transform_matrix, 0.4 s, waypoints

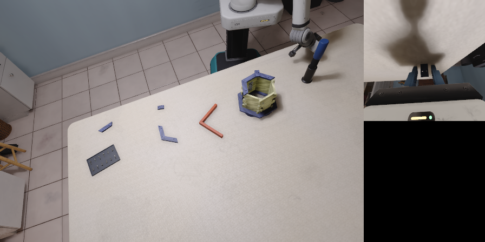R 399 350 23, -29 64 -71, -91 -42 -1, 35. Base. Camera 1335 -187 937, -51 -16 -85, -3 98 -17
matrix: 0.305 -0.906 -0.294 0.399 -0.637 -0.424 0.644 0.350 -0.708 -0.009 -0.706 0.023; gripper: 0.035
base: 0.000 0.000 0.000

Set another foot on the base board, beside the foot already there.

matrix: 0.306 -0.906 -0.294 0.400 -0.637 -0.424 0.644 0.350 -0.708 -0.010 -0.706 0.024; gripper: 0.012
